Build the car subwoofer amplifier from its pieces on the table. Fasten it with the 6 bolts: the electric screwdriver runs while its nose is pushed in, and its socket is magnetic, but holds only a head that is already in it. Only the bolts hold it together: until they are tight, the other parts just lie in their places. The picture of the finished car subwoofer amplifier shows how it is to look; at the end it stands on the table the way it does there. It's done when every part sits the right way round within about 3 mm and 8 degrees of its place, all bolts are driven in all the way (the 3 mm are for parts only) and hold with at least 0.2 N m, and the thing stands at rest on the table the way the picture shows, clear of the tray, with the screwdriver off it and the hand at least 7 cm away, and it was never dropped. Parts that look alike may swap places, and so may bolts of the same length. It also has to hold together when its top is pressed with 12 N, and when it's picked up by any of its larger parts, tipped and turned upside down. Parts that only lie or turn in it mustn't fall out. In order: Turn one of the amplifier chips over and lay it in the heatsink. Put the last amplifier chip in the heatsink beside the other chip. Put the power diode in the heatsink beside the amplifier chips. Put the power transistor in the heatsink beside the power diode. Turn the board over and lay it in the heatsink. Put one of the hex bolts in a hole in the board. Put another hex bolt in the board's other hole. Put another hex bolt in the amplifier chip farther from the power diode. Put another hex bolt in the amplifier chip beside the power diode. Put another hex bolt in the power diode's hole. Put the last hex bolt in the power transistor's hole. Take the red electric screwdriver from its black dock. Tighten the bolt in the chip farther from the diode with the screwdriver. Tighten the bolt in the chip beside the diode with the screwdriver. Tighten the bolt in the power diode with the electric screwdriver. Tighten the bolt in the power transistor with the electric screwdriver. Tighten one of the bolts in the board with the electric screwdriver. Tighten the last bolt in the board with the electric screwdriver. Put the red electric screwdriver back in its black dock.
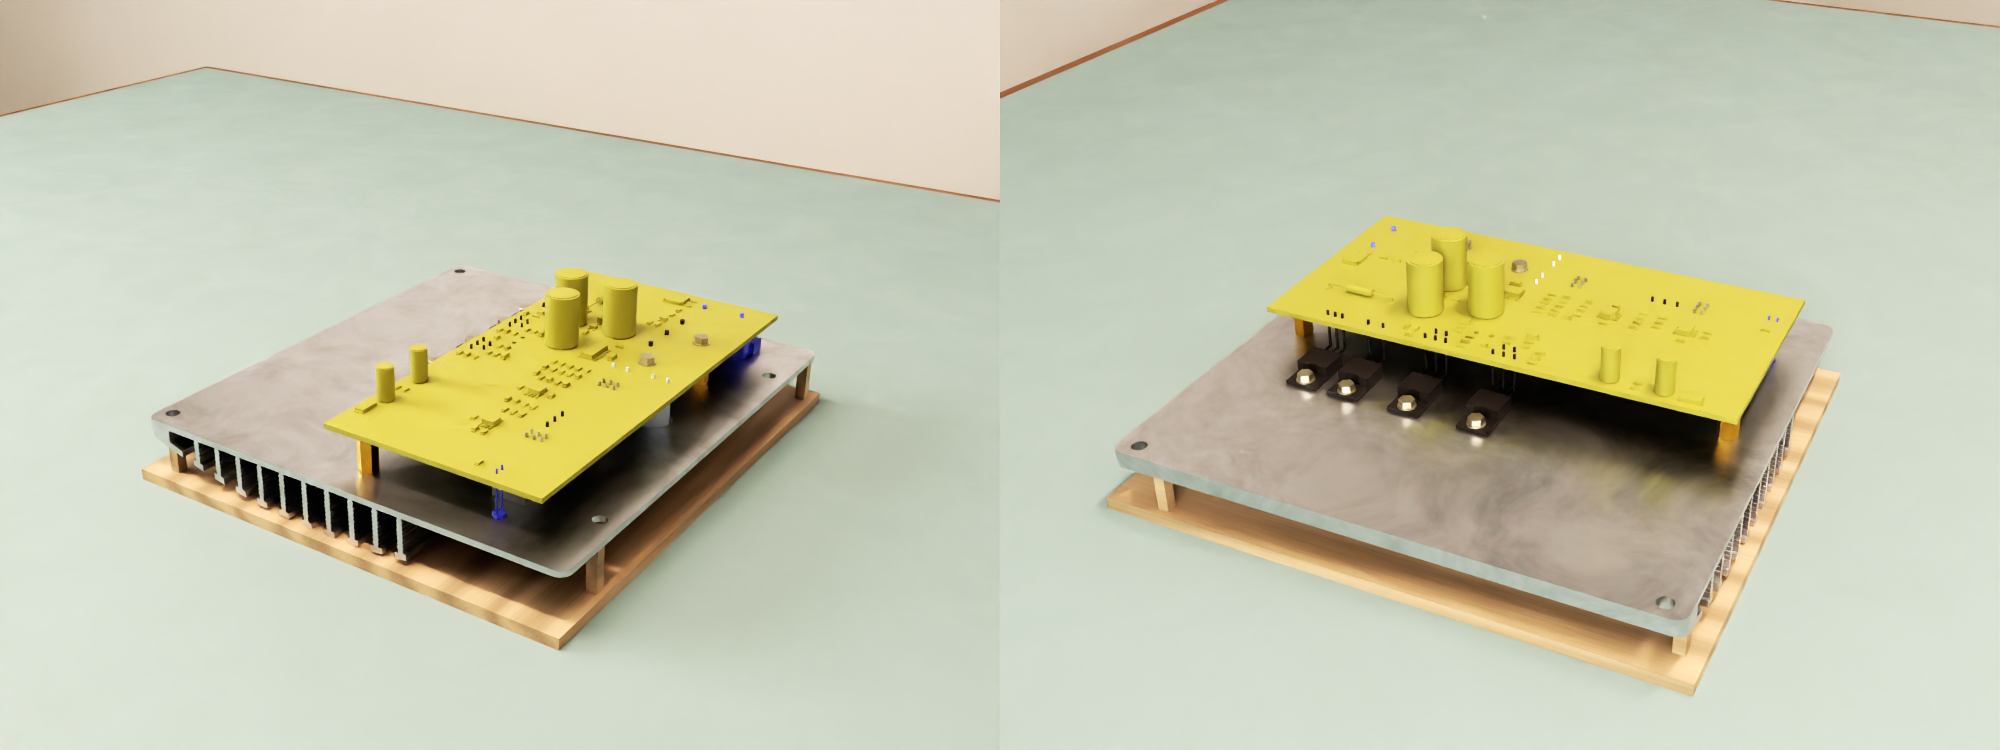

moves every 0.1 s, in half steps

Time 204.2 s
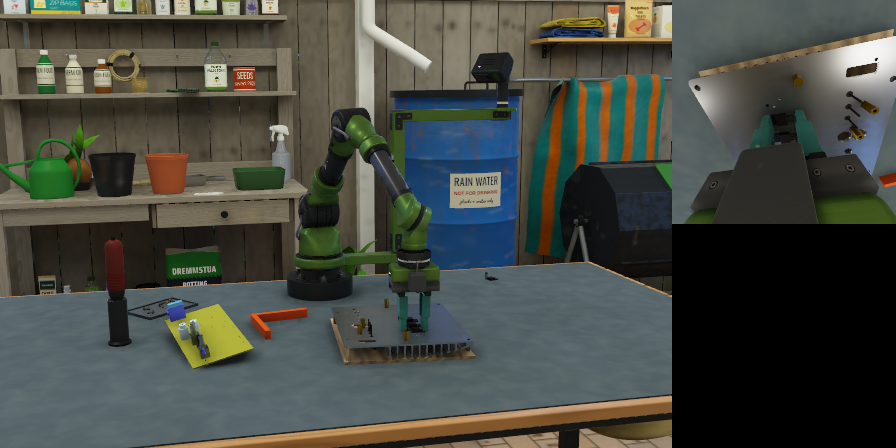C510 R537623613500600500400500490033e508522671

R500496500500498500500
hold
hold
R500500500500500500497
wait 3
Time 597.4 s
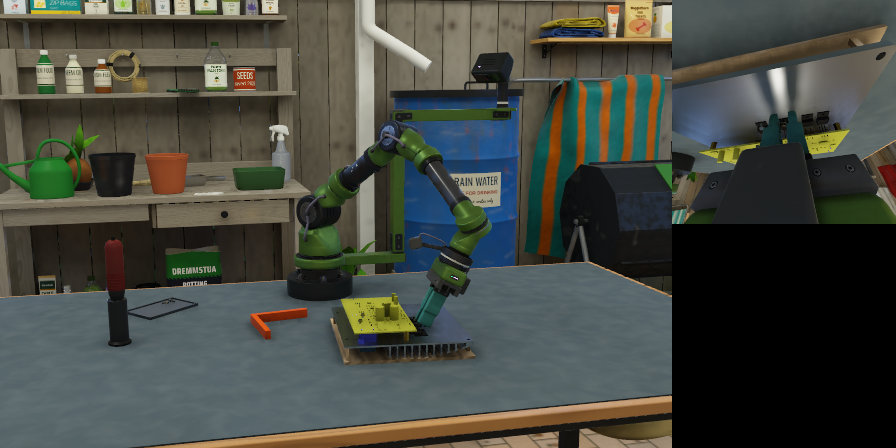C510 R543622621455589495510500401013e535531682

hold
hold
hold
hold
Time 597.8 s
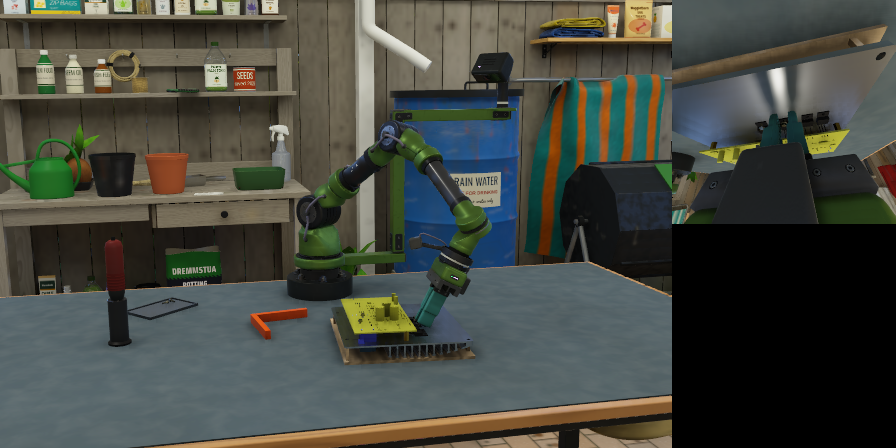C510 R543622621455589495510500401013e535531682

hold
hold
hold
hold
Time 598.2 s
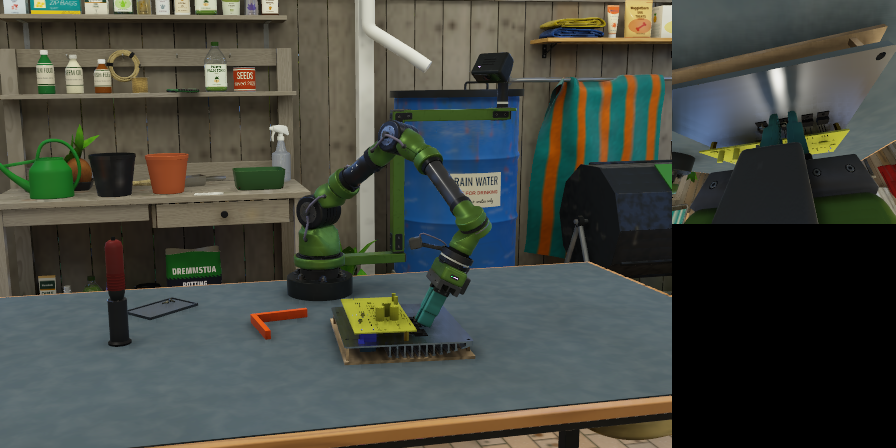C510 R543622621455589495510500401013e535531682

hold
hold
hold
hold
hold
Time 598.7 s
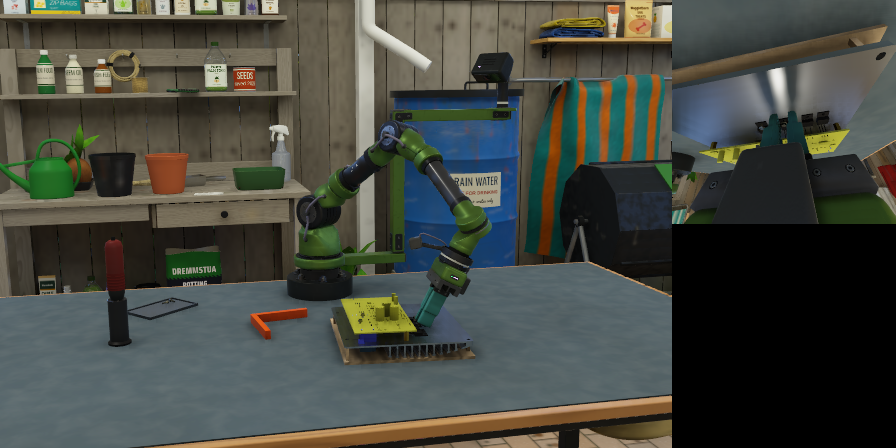C510 R543622621455589495510500401013e535531682

hold
hold
hold
hold
hold
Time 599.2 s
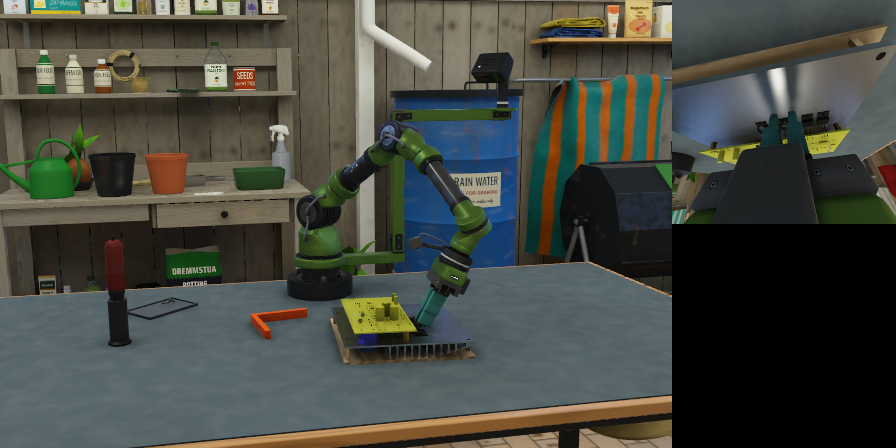C510 R543622621455589495510500401013e535531682

hold
hold
hold
hold
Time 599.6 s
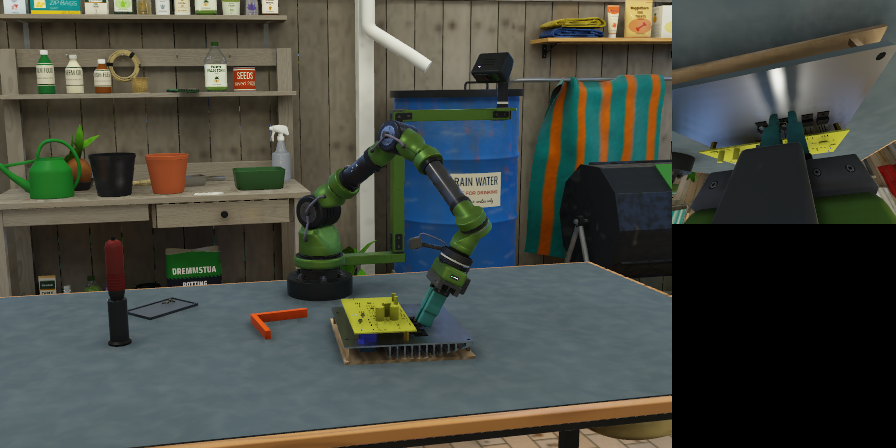C510 R543622621455589495510500401013e535531682

hold
hold
hold
hold
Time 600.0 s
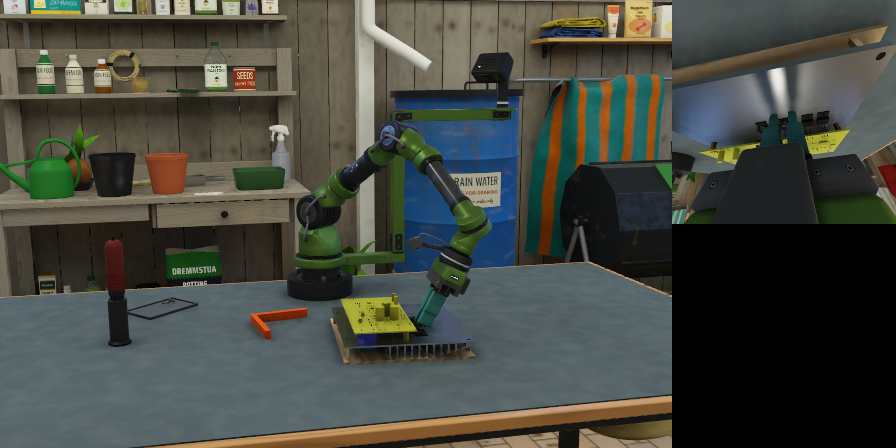C510 R543622621455589495510500401013e535531682

hold
hold
hold
hold
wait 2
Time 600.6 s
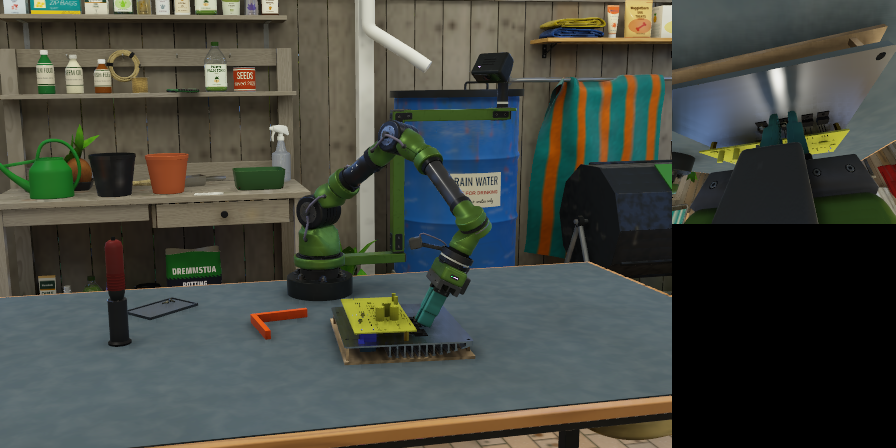C510 R543622621455589495510500401013e535531682

hold
hold
hold
hold
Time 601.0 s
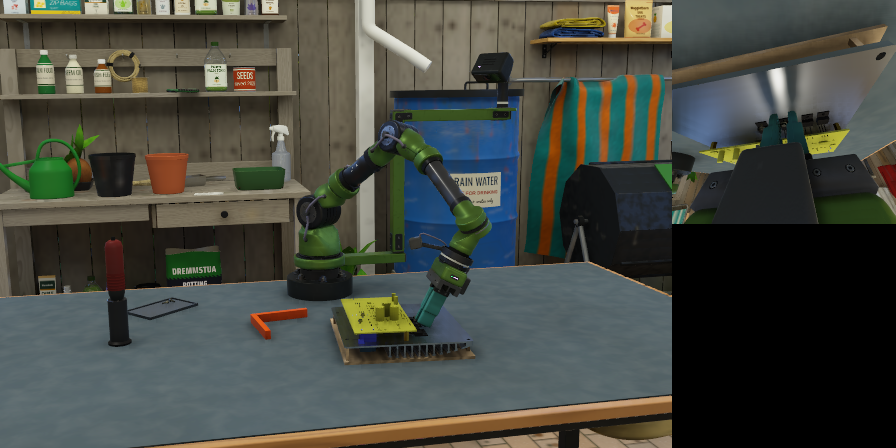C510 R543622621455589495510500401013e535531682

hold
hold
hold
hold
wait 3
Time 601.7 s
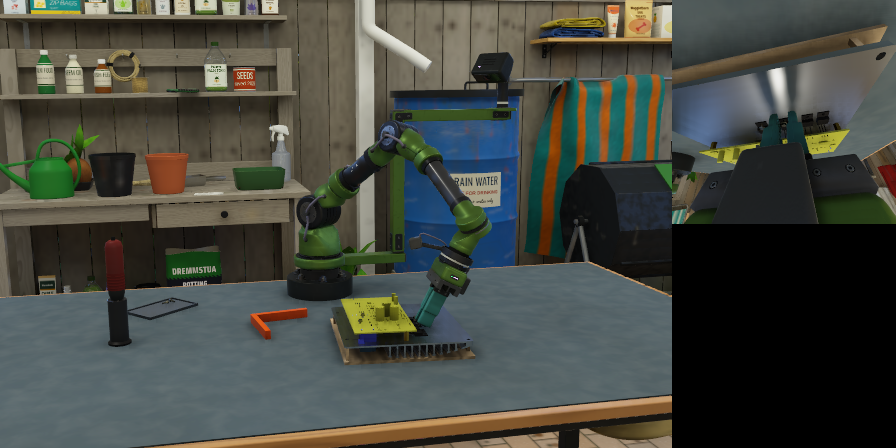C510 R543622621455589495510500401013e535531682

hold
hold
hold
hold
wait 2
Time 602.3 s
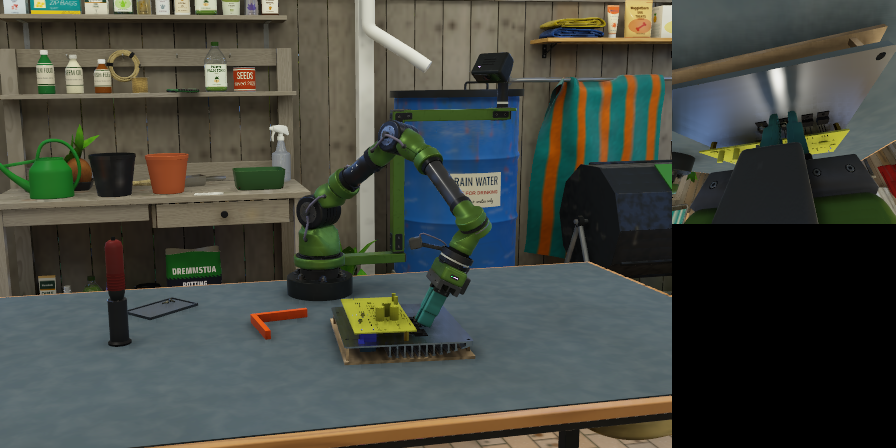C510 R543622621455589495510500401013e535531682

hold
hold
hold
hold
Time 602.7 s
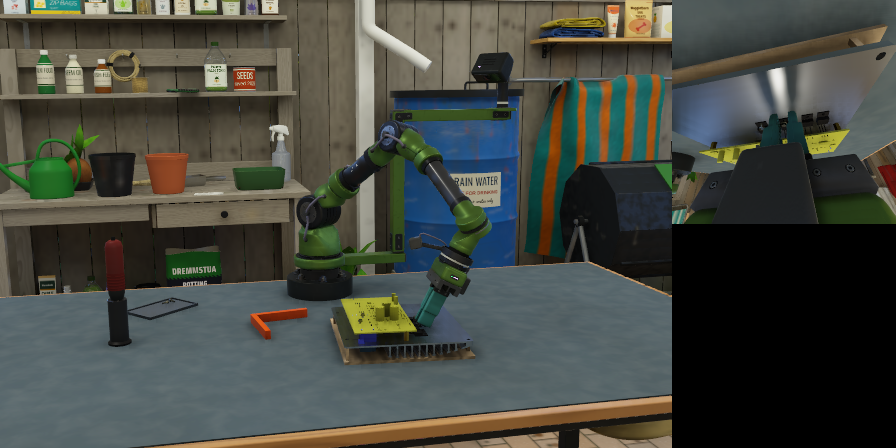C510 R543622621455589495510500401013e535531682

hold
hold
hold
hold
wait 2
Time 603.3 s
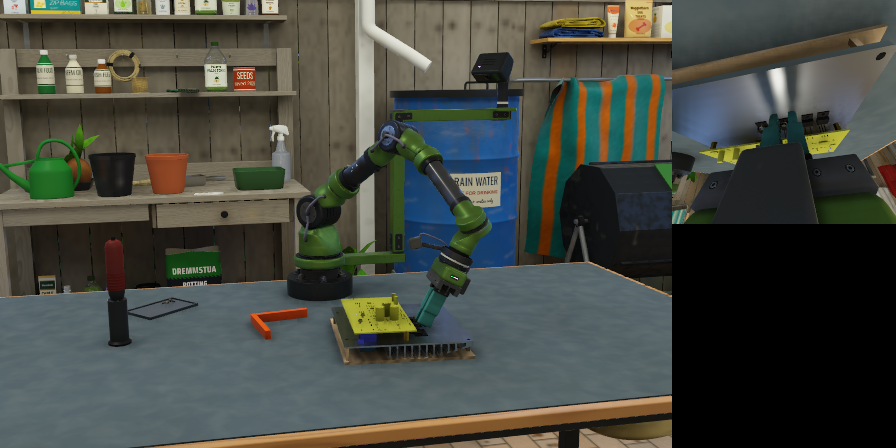C510 R543622621455589495510500401013e535531682

hold
hold
hold
hold
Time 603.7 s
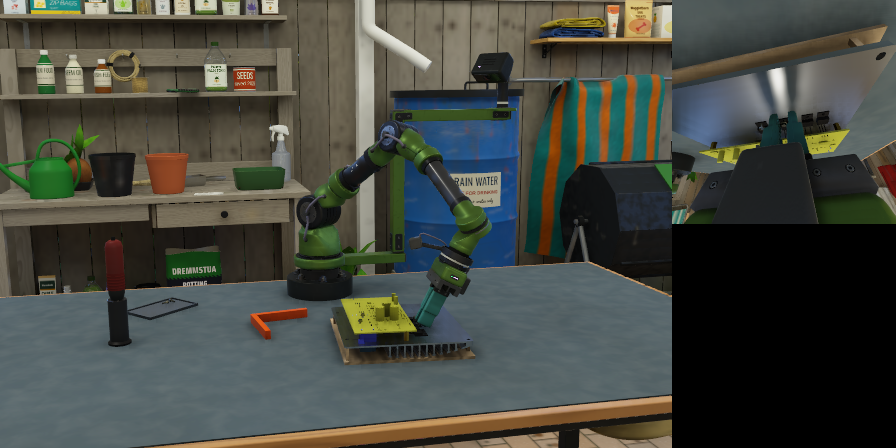C510 R543622621455589495510500401013e535531682

hold
hold
hold
hold
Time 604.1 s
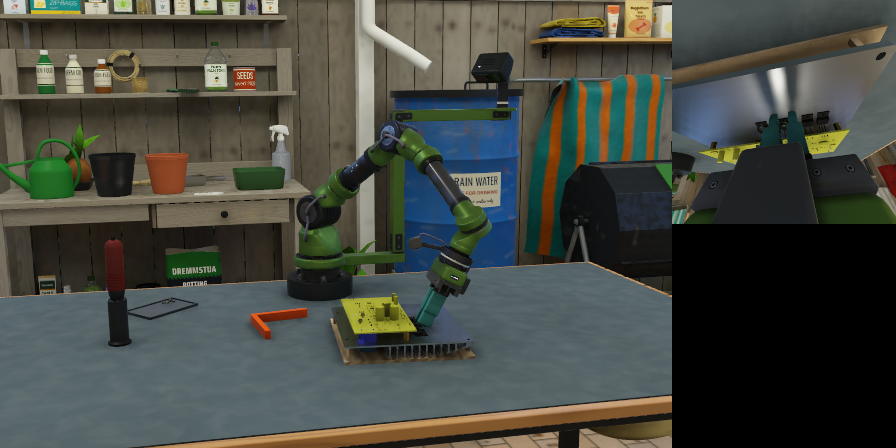C510 R543622621455589495510500401013e535531682

hold
hold
hold
hold
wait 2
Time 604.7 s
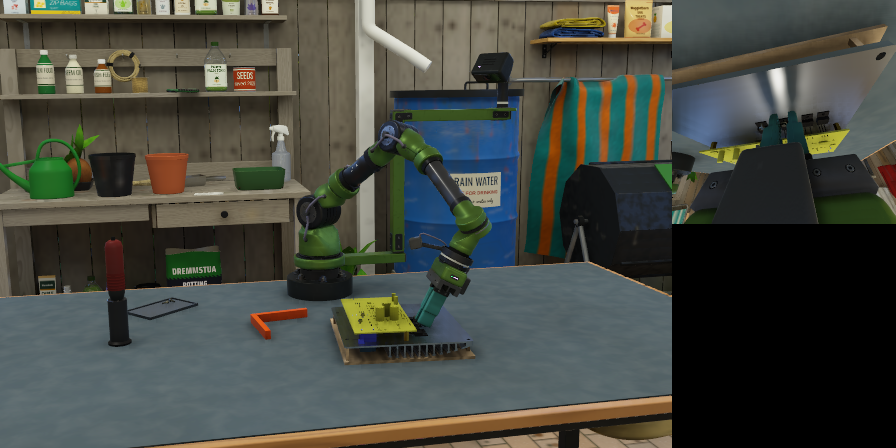C510 R543622621455589495510500401013e535531682

hold
hold
hold
hold
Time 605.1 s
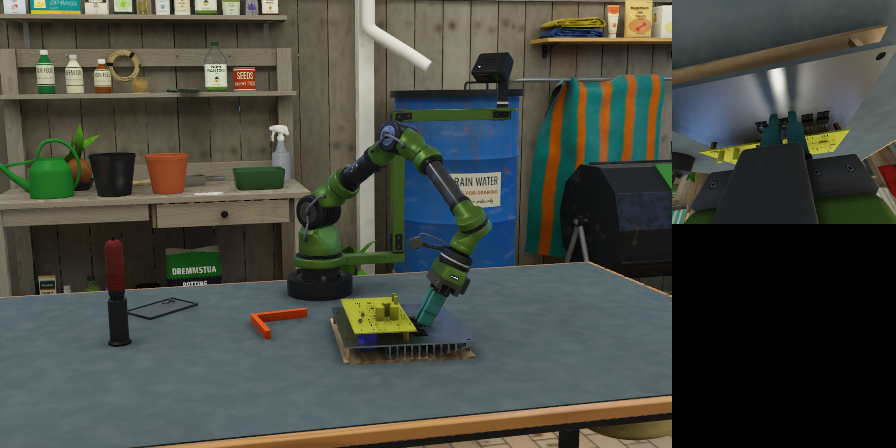C510 R543622621455589495510500401013e535531682

hold
hold
hold
hold
hold
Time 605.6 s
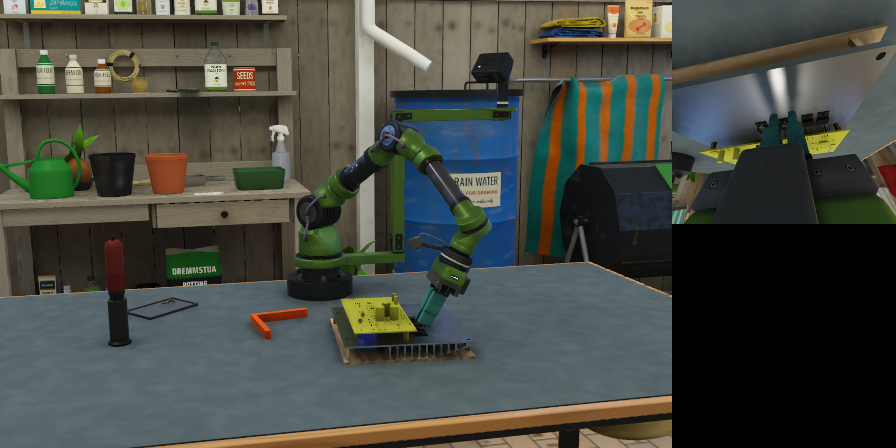C510 R543622621455589495510500401013e535531682

hold
hold
hold
hold
hold
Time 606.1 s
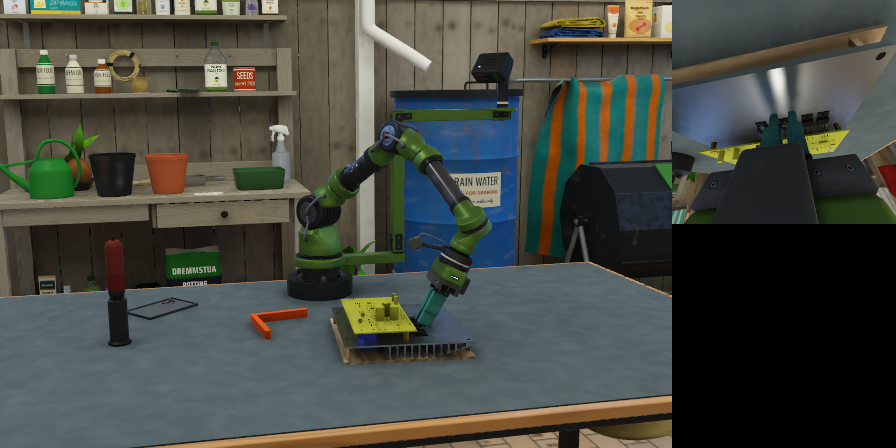C510 R543622621455589495510500401013e535531682

hold
hold
hold
hold
R500502500500500497500
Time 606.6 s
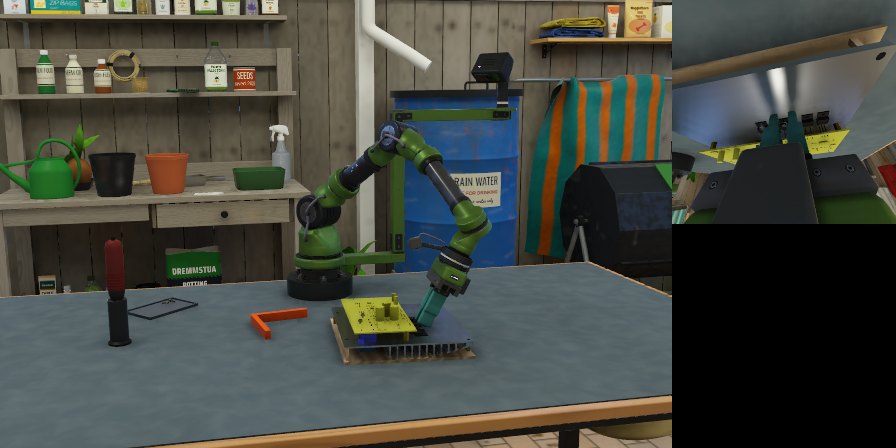C510 R543622621455589495510500401013e535531682

R500502500501500490500
R500502500503500483500
R503500500503500475500
R503498500503500472500
